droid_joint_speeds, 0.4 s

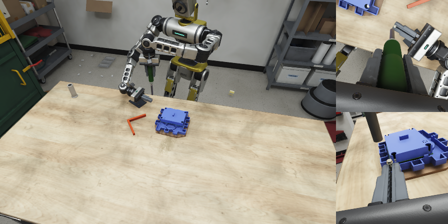R joints 49 17 -63 48 -43 72 -107, 483 20 97, -20 97 -17, 98 20 3, 3. L joints 98 15 -83 80 -83 101 94, 472 31 303, -1 0 -100, 46 -89 0, 30. Torso joints 418. Base. Camera 1228 693 983, -58 -41 -71, -58 82 0

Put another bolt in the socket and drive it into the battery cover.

[-0.02, -0.04, 0.02, -0.06, 0.04, 0.03, -0.01, 1.00, 0.00, 0.00, 0.00, 0.00, 0.00, 0.00, 0.00, 1.00, 0.000, 0.000, 0.000, 0.000]
